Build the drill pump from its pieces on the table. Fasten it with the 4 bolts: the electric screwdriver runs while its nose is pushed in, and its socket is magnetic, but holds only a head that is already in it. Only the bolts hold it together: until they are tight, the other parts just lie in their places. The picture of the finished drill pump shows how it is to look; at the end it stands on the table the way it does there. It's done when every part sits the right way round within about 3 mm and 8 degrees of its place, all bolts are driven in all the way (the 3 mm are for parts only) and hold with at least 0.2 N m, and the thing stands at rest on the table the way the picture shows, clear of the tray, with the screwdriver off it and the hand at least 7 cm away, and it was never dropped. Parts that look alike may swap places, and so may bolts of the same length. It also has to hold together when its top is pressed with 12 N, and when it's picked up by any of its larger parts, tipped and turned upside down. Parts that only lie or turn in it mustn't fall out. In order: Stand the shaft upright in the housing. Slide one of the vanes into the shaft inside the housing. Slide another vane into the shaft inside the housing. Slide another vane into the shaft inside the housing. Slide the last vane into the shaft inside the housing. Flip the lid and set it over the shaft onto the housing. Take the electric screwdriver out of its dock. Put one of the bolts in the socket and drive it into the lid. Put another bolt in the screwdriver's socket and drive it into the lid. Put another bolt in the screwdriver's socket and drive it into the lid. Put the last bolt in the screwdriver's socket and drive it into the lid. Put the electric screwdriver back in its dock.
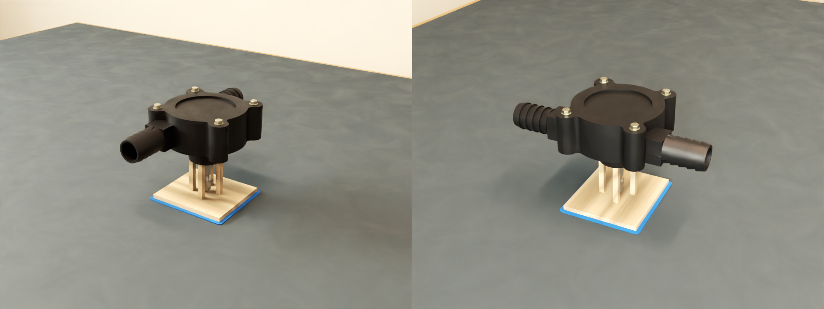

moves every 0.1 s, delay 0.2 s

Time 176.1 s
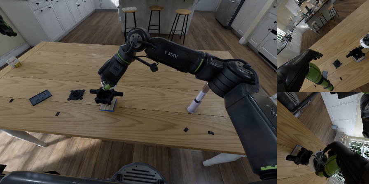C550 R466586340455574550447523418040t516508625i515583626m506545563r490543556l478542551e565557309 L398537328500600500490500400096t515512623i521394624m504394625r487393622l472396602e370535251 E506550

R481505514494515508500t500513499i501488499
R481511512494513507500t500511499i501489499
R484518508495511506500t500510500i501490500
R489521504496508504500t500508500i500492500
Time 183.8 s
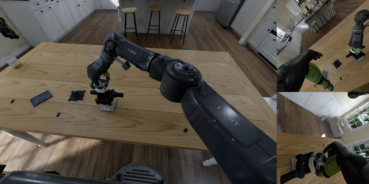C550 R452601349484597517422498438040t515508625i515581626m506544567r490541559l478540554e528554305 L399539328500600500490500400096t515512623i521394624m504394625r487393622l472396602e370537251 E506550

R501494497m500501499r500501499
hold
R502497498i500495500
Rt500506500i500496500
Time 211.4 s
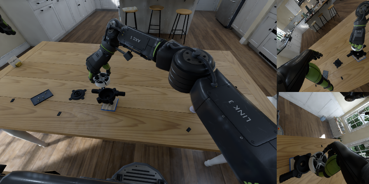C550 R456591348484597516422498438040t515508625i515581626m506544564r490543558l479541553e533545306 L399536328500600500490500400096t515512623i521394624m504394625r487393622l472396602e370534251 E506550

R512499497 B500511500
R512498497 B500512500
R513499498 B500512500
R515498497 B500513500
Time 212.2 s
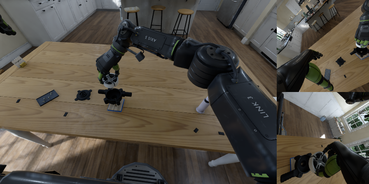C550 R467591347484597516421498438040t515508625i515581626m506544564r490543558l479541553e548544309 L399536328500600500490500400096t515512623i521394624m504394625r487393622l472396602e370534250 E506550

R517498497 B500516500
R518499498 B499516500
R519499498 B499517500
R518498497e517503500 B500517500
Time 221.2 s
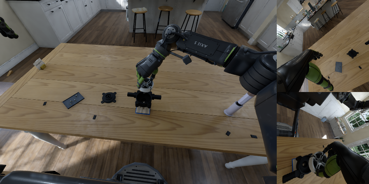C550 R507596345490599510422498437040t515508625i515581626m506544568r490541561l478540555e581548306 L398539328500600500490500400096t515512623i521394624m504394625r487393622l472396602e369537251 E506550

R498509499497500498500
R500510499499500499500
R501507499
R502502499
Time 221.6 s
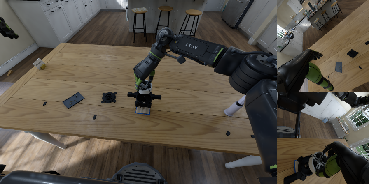C550 R506600345494600505422499437040t515508625i515581626m506544568r490541561l478540555e577550307 L398539328500600500490500400096t515512623i521394624m504394625r487393622l472396602e369537251 E506550

hold
hold
hold
hold
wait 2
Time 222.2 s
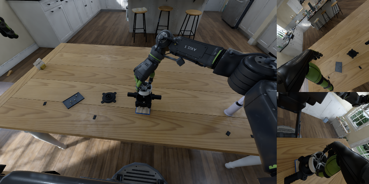C550 R506601345494600506422499437040t515508625i515581626m506544568r490541561l478540555e577550307 L398539328500600500490500400096t515512623i521394624m504394625r487393622l472396602e369537251 E506550

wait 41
R501500499
R501502499
R501504499
R502504499500499500500
R502504499
R501504498
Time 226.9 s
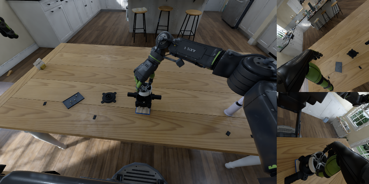C550 R506603345494600505422499437040t515508625i515581626m506544568r490541561l478540555e577551307 L398539328500600500490500400096t515512623i521394624m504394625r487393622l472396602e369537251 E506550

R501505498
R501504499
R501504499
R501504499
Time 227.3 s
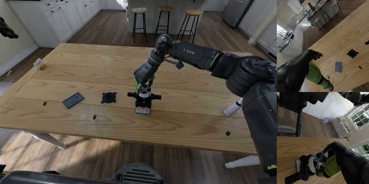C550 R506606345494600505423499437040t515508625i515581626m506544568r490541561l478540555e577553307 L398539328500600500490500400096t515512623i521394624m504394625r487393622l472396602e369537251 E506550

R501504499
R500503500
R500503499
R501504499
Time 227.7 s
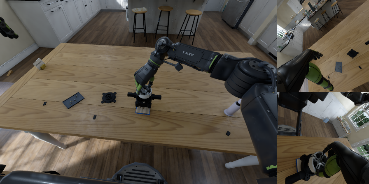C550 R506608345494600505423499437040t515508625i515581626m506544568r490541561l478540555e577554307 L398539328500600500490500400096t515512623i521394624m504394625r487393622l472396602e369537251 E506550

R502504498
R501504499
R501504499
R501504498
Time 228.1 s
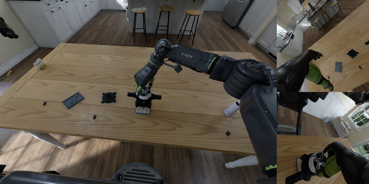C550 R506610345494600505423499437040t515508625i515581626m506544568r490541561l478540555e577555307 L398539328500600500490500400096t515512623i521394624m504394625r487393622l472396602e369537251 E506550

R501504498
R500503499
R500503499
R500504499
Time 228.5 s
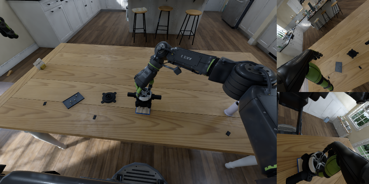C550 R506613345494600505423499437040t515508625i515581626m506544568r490541561l478540555e576556307 L398539328500600500490500400096t515512623i521394624m504394625r487393622l472396602e369537251 E506550

R501504499
R501504499
R501504499
R500504499
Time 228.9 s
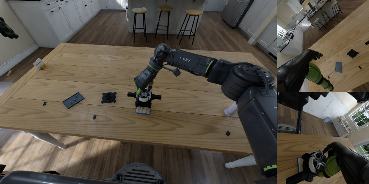C550 R506615345494600505423499437040t515508625i515581626m506544568r490541561l478540555e576558307 L398539328500600500490500400096t515512623i521394624m504394625r487393622l472396602e369537251 E506550

R500504500
R500504499
R501504499
R501504499
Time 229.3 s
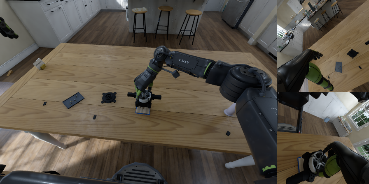C550 R506618345494600505423499437040t515508625i515581626m506544568r490541561l478540555e576559307 L398539328500600500490500400096t515512623i521394624m504394625r487393622l472396602e369537251 E506550

R501504498
R501504498
R501503498
Rm500500501
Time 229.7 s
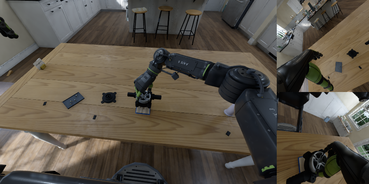C550 R506620345494600505423499437040t515508625i515581626m506544568r490541561l478540555e575560307 L398539328500600500490500400096t515512623i521394624m504394625r487393622l472396602e369537251 E506550

hold
Ri500498500
hold
R501499499t500503500l501500501
Rr500500501
hold
Rt500504500i500497500
Rr500500499
Rl500500499
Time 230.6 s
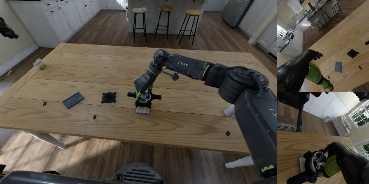C550 R506620345494600505423499437040t515508625i515581626m506544568r490541561l479540555e575561307 L398539328500600500490500400096t515512623i521394624m504394625r487393622l472396602e369537251 E506550

Rm500500499
hold
hold
hold
hold
hold
hold
hold
hold
hold
Rm500500501
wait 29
Rt500503500i501499500m500500501r500500502l500500501
Rt500502500i500502500m500500504r500500503l500500503
Rt500501500i500504500m500500505r500501504
Rr500500502
Ri500503500r500500502l500500502
Ri500502500
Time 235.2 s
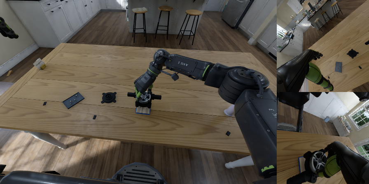C550 R506620345494600505423499437041t515508625i515584626m506544573r490541564l479540558e575561307 L398539328500600500490500400096t515512623i521394624m504394625r487393622l472396602e369537251 E506550

Ri500502500r500499501
hold
R501499499
Rt500502500
Ri500499500
Rt500502499
hold
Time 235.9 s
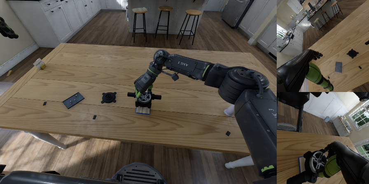C550 R506621345494600505423499437043t515508625i515586626m506544574r490540566l478540559e575561307 L398539328500600500490500400096t515512623i521394624m504394625r487393622l472396602e369537251 E506550

hold
Rt501503500
Ri500498499
hold
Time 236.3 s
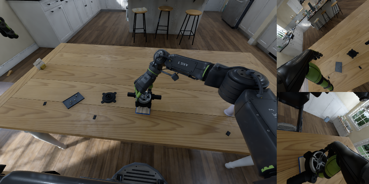C550 R506621345494600505423499437042t514508624i515585625m506544574r490540566l478540559e575561307 L398539328500600500490500400096t515512623i521394624m504394625r487393622l472396602e369537251 E506550

hold
Rt502503500
hold
Rt502504500i501500501
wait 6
Ri500501500
Rt502504500
hold
hold
Ri500501500
hold
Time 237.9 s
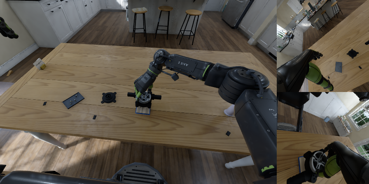C550 R506621345494600505423499437041t515508624i515585625m506544574r490540566l478540559e575561307 L398539328500600500490500400096t515512623i521394624m504394625r487393622l472396602e369537251 E506550

hold
Rt502505500
hold
Rt503504500
hold
Rt504504500i500502500
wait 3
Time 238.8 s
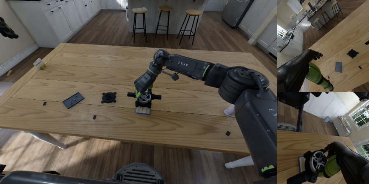C550 R506621345494600505423499437042t516508624i515586625m506544574r490540566l478540559e575561307 L398539328500600500490500400096t515512623i521394624m504394625r487393622l472396602e369537251 E506550

Ri500499500
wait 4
Ri500499500
hold
Ri500498500
hold
hold
hold
Rt503505499
hold
Ri500498500
Rt502504500
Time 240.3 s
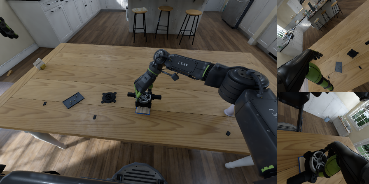C550 R506621345494600505423499437041t517509624i515586625m506544574r490540566l478540559e576561307 L398539328500600500490500400096t515512623i521394624m504394625r487393622l472396602e369537251 E506550

hold
Rt502501500i500500501
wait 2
Rt501500501i500501500
hold
Rt501500500i500502499
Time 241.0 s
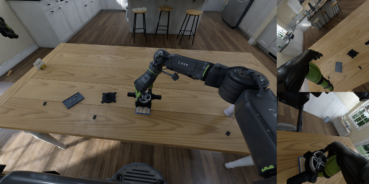C550 R506620345494600505423499437042t517508624i515586626m506544574r490540566l478540559e575561307 L398539328500600500490500400096t515512623i521394624m504394625r487393622l472396602e369537251 E506550

Rt501500500
hold
Rt501500500
Rt501500500
hold
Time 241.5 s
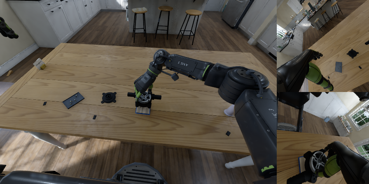C550 R506621345494600505423499437044t517507625i515588625m506544574r490540566l478540559e575561307 L398539328500600500490500400096t515512623i521394624m504394625r487393622l472396602e369537251 E506550

Rt501499499
hold
hold
Rt500497500i500502500
hold
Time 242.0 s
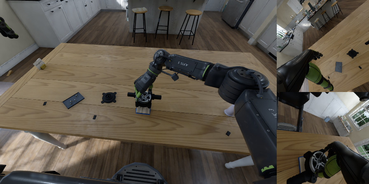C550 R506621345494600505423499437045t518506624i515587625m506544574r490540566l478540559e575561307 L398539328500600500490500400096t515512623i521394624m504394625r487393622l472396602e369537251 E506550

hold
Rt500497500
hold
Rt500496500
Ri500502500
hold
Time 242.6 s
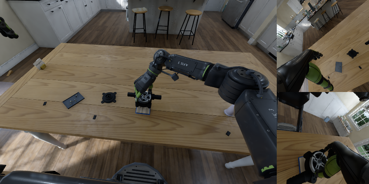C550 R506621345494600505423499437046t517505624i515589625m506544574r490540566l478540559e576561307 L398539328500600500490500400096t515512623i521394624m504394625r487393622l472396602e369537251 E506550

Rt500496500i500501500
Ri500499500
Rt500495500
hold
hold
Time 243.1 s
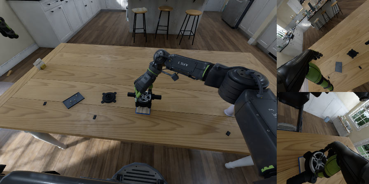C550 R506621345494600505423499437047t517505625i515590625m506544574r490540566l478540559e576561307 L398539328500600500490500400096t515512623i521394624m504394625r487393622l472396602e369537251 E506550

hold
Rt500495499
hold
hold
hold
Rt500494499
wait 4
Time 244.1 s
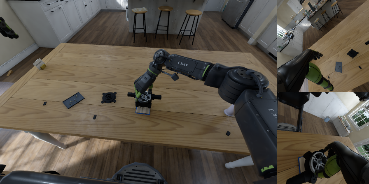C550 R506621345494600505423499437047t517504624i515589625m506544574r490540566l478540559e576561307 L398539328500600500490500400096t515512623i521394624m504394625r487393622l472396602e369537251 E506550

hold
Rt500495499
hold
Rt501496499
Rt502496500
Ri501500500
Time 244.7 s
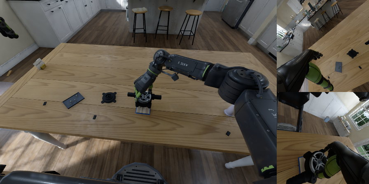C550 R506621345494600505423499437047t517504624i515589625m506544574r490540566l478540559e576561307 L398539328500600500490500400096t515512623i521394624m504394625r487393622l472396602e369537251 E506550

Rt502497500
Rt500497499
hold
Ri499500500
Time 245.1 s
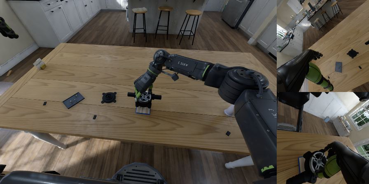C550 R506621345494600505423499437047t518505624i516589625m506544574r490540566l478540559e576561307 L398539328500600500490500400096t515512623i521394624m504394625r487393622l472396602e370537251 E506550

Rt501497500
Rt502497500
Rt502498500
Rt501498500
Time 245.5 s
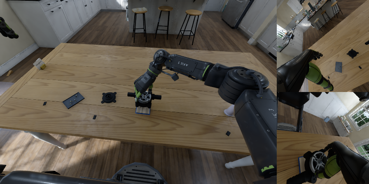C550 R506621345494600505423499437047t517505624i515589625m506544574r490540566l478540559e576561307 L398539328500600500490500400096t515512623i521394624m504394625r487393622l472396602e369537251 E506550

hold
hold
hold
hold
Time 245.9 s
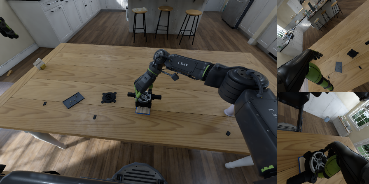C550 R506621345494600505423499437046t517505624i515589625m506544574r490540566l478540559e576561307 L398539328500600500490500400096t515512623i521394624m504394625r487393622l472396602e369537251 E506550

hold
hold
hold
hold
hold
Rt500497500
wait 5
Rt501496500
hold
hold
hold
hold
Rt500496499
hold
hold
Rt500493499i500502500
hold
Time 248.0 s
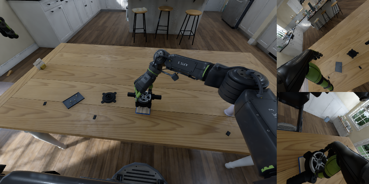C550 R506621345494600505423499437047t517505624i515589625m506544574r490540566l478540559e576561307 L398539328500600500490500400096t515512623i521394624m504394625r487393622l472396602e369537251 E506550

Ri501502500
Rt502494500
Rt502494500
hold
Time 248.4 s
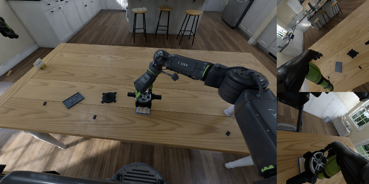C550 R506621345494600505423499437049t517504624i515591625m506544574r490540566l478540559e576561307 L398539328500600500490500400096t515512623i521394624m504394625r487393622l472396602e370537251 E506550

Rt500494499
hold
hold
hold
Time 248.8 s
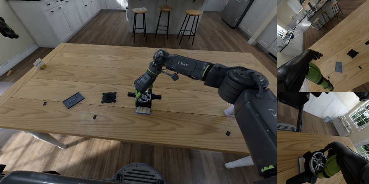C550 R506621345494600505423499436049t518504624i516592625m506544574r490540566l478540559e576561307 L398539328500600500490500400096t515512623i521394624m504394625r487393622l472396602e370537251 E506550

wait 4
Rt501492499i500502500
hold
hold
hold
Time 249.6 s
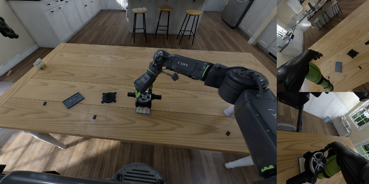C550 R506621345494600505423499437050t517503624i515593625m506544574r490540566l478540559e576561307 L398539328500600500490500400096t515512623i521394624m504394625r487393622l472396602e370537251 E506550

hold
hold
hold
hold
Rt501493499
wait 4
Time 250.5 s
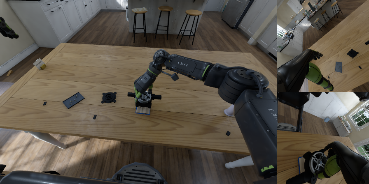C550 R506621345494600505423499436051t518503624i515593625m506544574r490540566l478540559e576561307 L399539328500600500490500400096t515512623i521394624m504394625r487393622l472396602e370537251 E506550

Rt501494499
Rt501490499i499503500
hold
Ri500502500
hold
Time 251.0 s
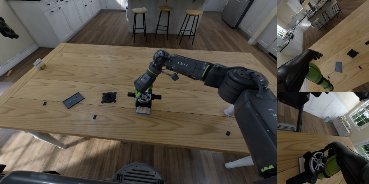C550 R506621345494600505423499436052t518503624i515596625m506544574r490540566l478540559e576561307 L399539328500600500490500400096t515512623i521394624m504394625r487393622l472396602e370537251 E506550

hold
Rt500490498
hold
Rt500489498
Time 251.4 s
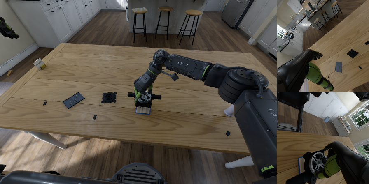C550 R506621345494600505423499436053t518502624i515596625m506544574r490540566l478540559e576561307 L399539328500600500490500400096t515512623i521394624m504394625r487393622l472396602e370537251 E506550

Rt501490498
Rt501491498
hold
hold
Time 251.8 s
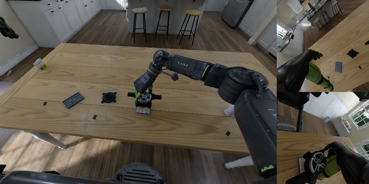C550 R506621345494600505423498436053t518502623i515596625m506544574r490540566l478540559e576561307 L399539328500600500490500400096t515512623i521394624m504394625r487393622l472396602e370537251 E506550

hold
hold
Rt500490498
hold
Rt500489498
hold
Rt500489498
Rt500489498
Rt500488498
hold
Rt500487497
hold
Rt500486497
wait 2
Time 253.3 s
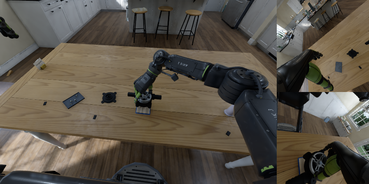C550 R506621344494600505423498436055t517500623i515596625m506544574r490540566l478540559e576561307 L399539328500600500490500400096t515512623i521394624m504394625r487393622l472396602e370537251 E506550

hold
hold
hold
hold
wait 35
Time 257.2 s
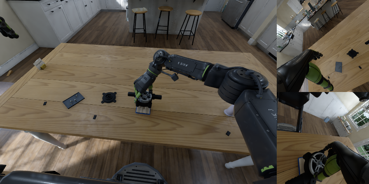C550 R506621344494600505423498436057t517498623i515596625m506544574r490540566l478540559e576561307 L399539328500600500490500400096t515512623i521394624m504394625r487393622l472396602e370537251 E506550

Rt499496499
hold
hold
Rt499497499
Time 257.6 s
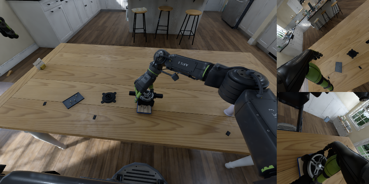C550 R506621345494600505423499437065t517490621i515596625m506544574r490540566l479540559e575561307 L398539328500600500490500400096t515512623i521394624m504394625r487393622l472396602e369537251 E506550

hold
Rt498497499
Rt498497499
Rt498498499
